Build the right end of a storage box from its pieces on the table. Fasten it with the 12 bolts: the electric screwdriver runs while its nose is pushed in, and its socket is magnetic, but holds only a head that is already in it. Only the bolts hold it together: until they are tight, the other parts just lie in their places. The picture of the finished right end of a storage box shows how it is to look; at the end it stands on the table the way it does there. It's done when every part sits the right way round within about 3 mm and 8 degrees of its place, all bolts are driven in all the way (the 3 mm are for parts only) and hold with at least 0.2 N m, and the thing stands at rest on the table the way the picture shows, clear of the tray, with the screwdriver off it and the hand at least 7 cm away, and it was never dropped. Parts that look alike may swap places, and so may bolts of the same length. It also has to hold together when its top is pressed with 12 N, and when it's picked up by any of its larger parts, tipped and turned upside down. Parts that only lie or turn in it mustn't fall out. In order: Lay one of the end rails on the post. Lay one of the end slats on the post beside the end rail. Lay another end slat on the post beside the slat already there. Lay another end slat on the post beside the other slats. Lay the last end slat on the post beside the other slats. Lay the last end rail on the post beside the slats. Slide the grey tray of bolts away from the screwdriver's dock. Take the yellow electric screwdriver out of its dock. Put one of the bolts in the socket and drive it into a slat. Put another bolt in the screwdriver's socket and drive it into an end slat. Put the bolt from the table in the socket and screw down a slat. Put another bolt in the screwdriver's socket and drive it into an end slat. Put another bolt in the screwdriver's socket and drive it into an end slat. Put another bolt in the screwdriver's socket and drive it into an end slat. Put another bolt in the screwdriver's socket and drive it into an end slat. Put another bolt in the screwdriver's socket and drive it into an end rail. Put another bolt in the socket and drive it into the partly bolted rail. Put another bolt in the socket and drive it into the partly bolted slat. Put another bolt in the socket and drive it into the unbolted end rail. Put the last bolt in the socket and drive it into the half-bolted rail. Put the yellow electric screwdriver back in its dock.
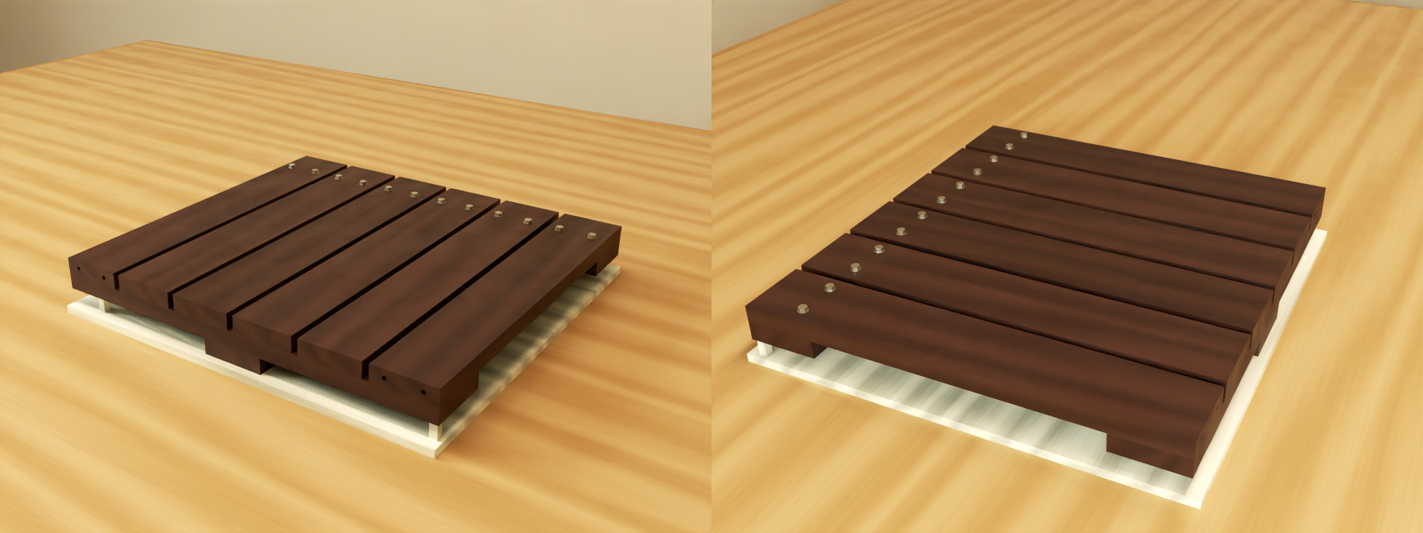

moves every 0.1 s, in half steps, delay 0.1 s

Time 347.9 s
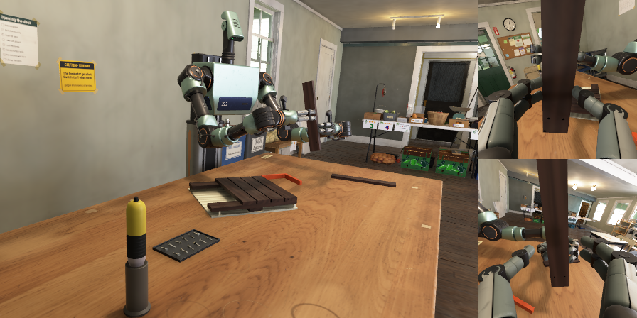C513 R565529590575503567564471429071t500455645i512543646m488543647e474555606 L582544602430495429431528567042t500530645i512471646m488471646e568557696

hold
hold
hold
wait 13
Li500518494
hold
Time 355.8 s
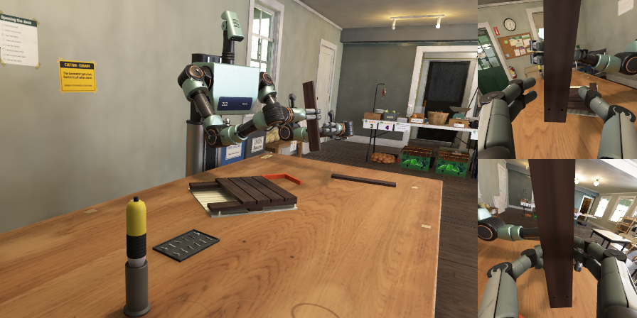C513 R574528599574508566565469431041t500471645i512529646m488529646e482555612 L587545606430495429431528567065t500542645i512459647m488460646e571557698

R446526469473500504500 L526498527
R431538456463500504500 L513496516
R422544451461498505500
R420544451462496506500
R421542452461494508500
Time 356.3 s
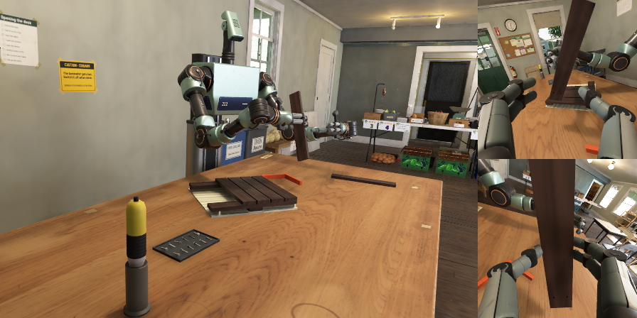C513 R558538588573529562567454442041t500471645i512529646m488529646e471556606 L592545611430495429431528567065t500542645i512459647m488460646e575556702

R423542453458494508500 L499498502
R425540455460492507500
R428538457463492509500
R426540456463490509500
R420544454462488511500
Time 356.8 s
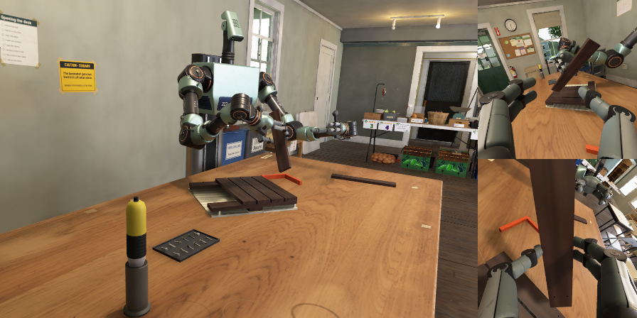C513 R538550575567554551574442465041t500471645i512529646m488529646e456554598 L592545611430495429431528567065t500542645i512459647m488460646e575556702

R421544457463486512500
R426542460465486510500
R425542457463486512500
R425540455465484513500
R421540452464482514500
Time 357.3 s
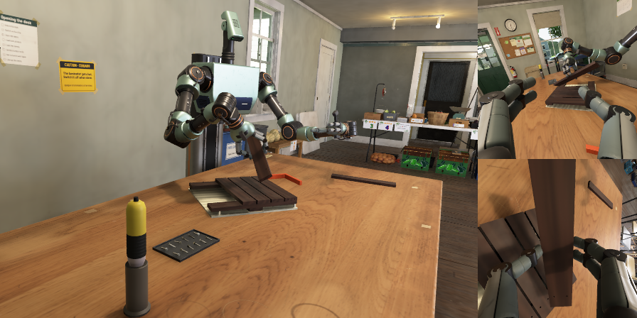C513 R515564561553577535583444498041t500471645i512529646m488529646e439551594 L592545611430495429431528567065t500542645i512459647m488460646e575556702

R420544451464482514500
R423542453466482516500
R429540455470482516500
R432540457470482516500
R428542457469482518500
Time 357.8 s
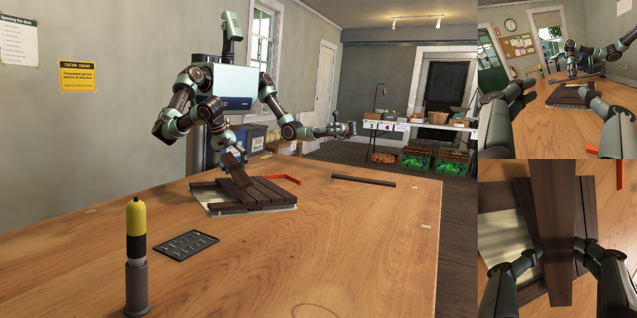C513 R495576547537591518587459527041t500471645i512529646m488529646e428549594 L592545611430495429431528567065t500542645i512459647m488460646e575556702

R441542466476484515500
R459540478483488511500
R481534489491494506500
R495522497
R501510503
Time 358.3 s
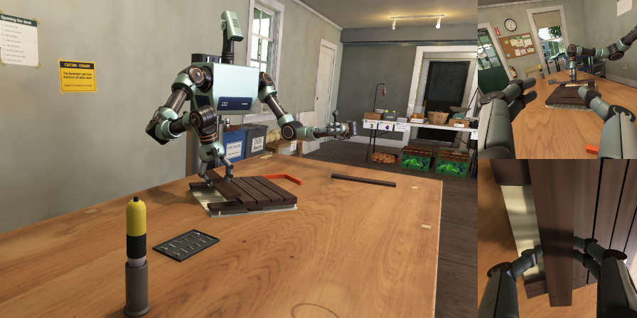C513 R485586541528596509587471540041t500471645i512529646m488529646e423549595 L592545611430495429431528567065t500542645i512459647m488460646e575556702

hold
hold
hold
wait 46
R501500503
R499506504497502498500
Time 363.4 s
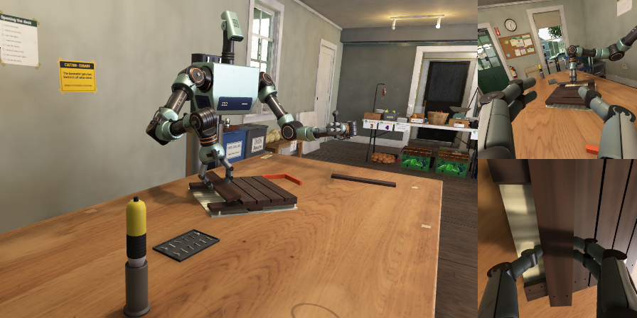C513 R485587541528596509587471540041t500471645i512529646m488529646e424549596 L592545611430495429431528567065t500542645i512459647m488460646e575556702

R499512504
R498512503498502496500
R499512502t500521494
R499508502
R499504502
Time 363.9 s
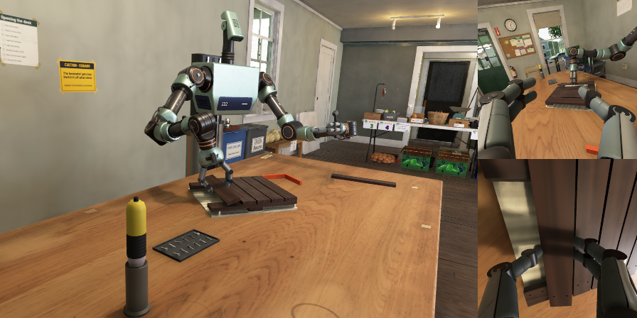C513 R485591541530595507587470539041t500470645i512529646m488529646e422550597 L592545611430495429431528567065t500542645i512459647m488460646e575556702

R498502503
R498500503t500522493
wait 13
Rt500520494i500484495m500483495
Rt500509498i500492498m500492498
Rt500499500i500501500m500501500
Rt500499500i500501500m500501500
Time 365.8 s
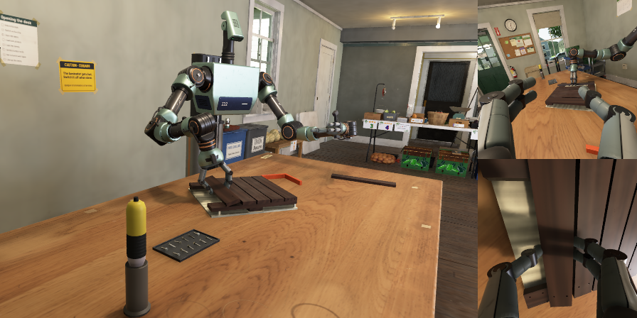C513 R485591541530595507587470539042t500470645i512529646m488529646e422550598 L592545611430495429431528567065t500542645i512459647m488460646e575556702

R502500501
Rt500499500i500501500m500501500
Rt500498500i500502500m500502500
R501496503
hold
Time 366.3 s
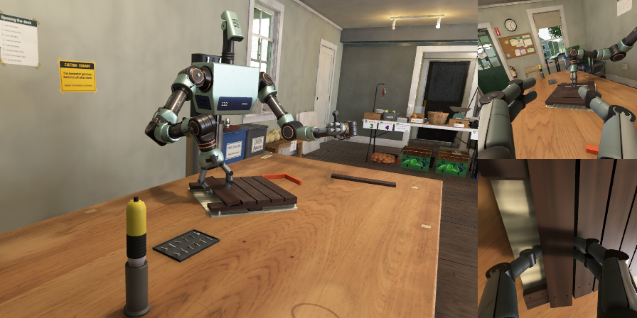C513 R485591541530595507587470539047t500467645i512532646m488532647e422551598 L592545611430495429431528567065t500542645i512459647m488460646e575556702

R501498503
Ri500502500
hold
hold
hold
hold
Ri500503501
hold
hold
hold
hold
hold
Ri500504501
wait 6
Ri500505500
hold
hold
Ri500503501
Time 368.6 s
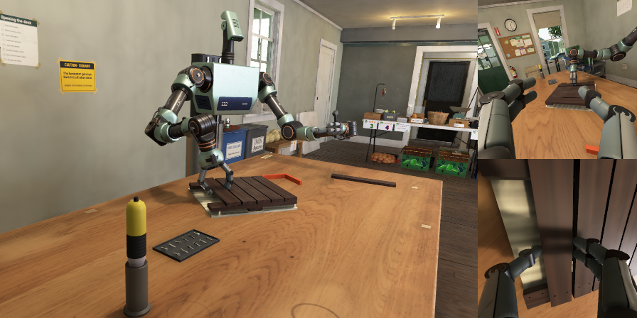C513 R486591541530595507587470539049t500467645i512533646m488533646e422551598 L592545611430495429431528567065t500542645i512459647m488460646e575556702

Ri500498500
Ri500496500
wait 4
Ri500498500
hold
Ri500497500
hold
Ri500497499
hold
hold
hold
R501498503
Ri500501501
hold
hold
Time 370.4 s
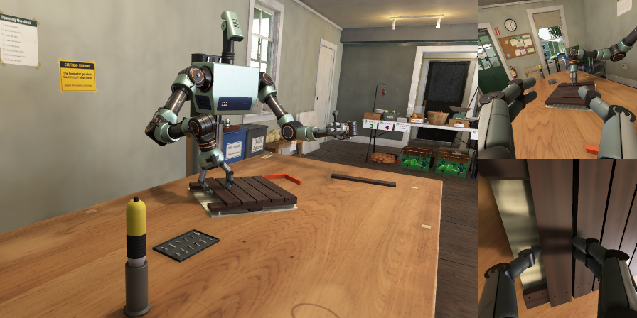C513 R486591541530595507587470539048t500467645i512531646m488533646e422551598 L592545611430495429431528567065t500542645i512459647m488460646e575556702

Ri500502500
hold
hold
Ri500502500
Ri500503501
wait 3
R502498504i500504501
R504498505
R504498505
R506498506
Ri500503500
R505498503
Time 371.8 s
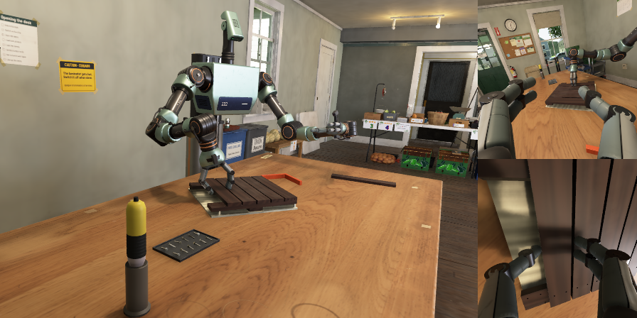C513 R487591542530595507587470539050t500466645i512535647m488533646e423551598 L592545611430495429431528567065t500542645i512459647m488460646e575556702

Ri500499499
R502498504i500498500
Ri500498500
hold
Rt500502500
Ri500498500
hold
Rt500503500
hold
Ri500498499
Rt500503499
hold
Rt500503499
Rt500503499
hold
Rt500504500
Ri500500501
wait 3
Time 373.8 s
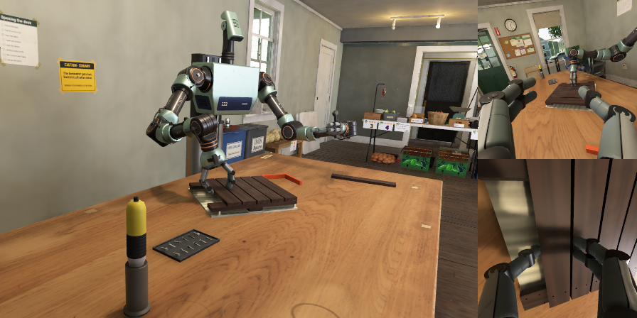C513 R487591542530595507587470539049t500467645i512532646m488533646e423551598 L592545611430495429431528567065t500542645i512459647m488460646e575556702

Ri500501500
hold
Rt500504499
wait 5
Ri500501501
hold
hold
hold
hold
Ri500502500
hold
hold
hold
hold
Rt500504500
hold
hold
hold
Ri500500501
Rt500504499i500499500
hold
hold
hold
hold
Ri500499500
hold
hold
R501496503i500498500
R499492502
R499482502i500499500
R499470502
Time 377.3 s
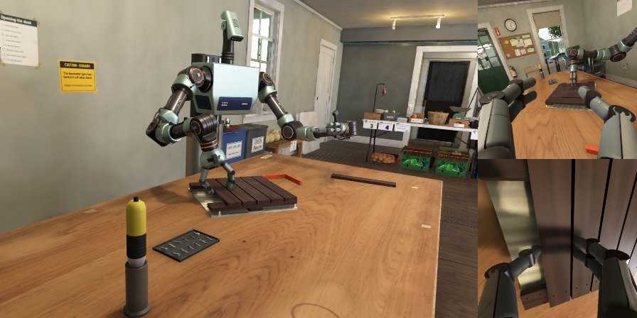C513 R487591542530595507587470539047t500468645i512532646m488533646e423551598 L592545611430495429431528567065t500542645i512459647m488460646e575556702

R497462501t500500499
R499458502t500499500i500501500
R499460502t500497501
R499468502t500497501
R501480503
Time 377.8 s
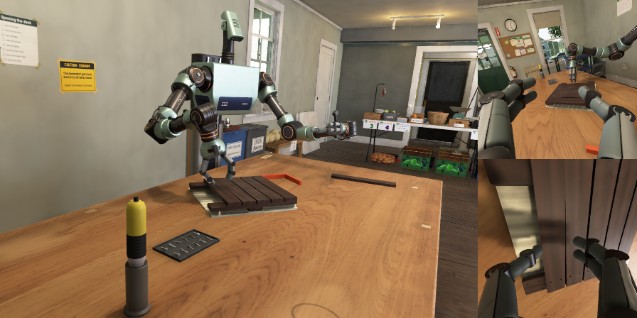C513 R487582542530595507587470539048t500468645i512532646m488533646e422548595 L592545611430495429431528567065t500542645i512459647m488460646e575556702

hold
Rt500499500
hold
hold
R498498503
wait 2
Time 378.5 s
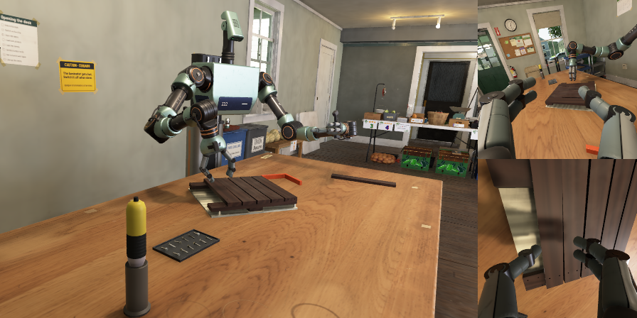C513 R487580542530595507587470539049t500466645i512533646m488533646e422547595 L592545611430495429431528567065t500542645i512459647m488460646e575556702

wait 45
R499490502 L501490503
R499476502e503480499 L501476503e501476498
R499460502e503462502 L501462503e501458498
R499450504e503450502 L498450503e499446497
R499442504e506444502 L498442503e499438497
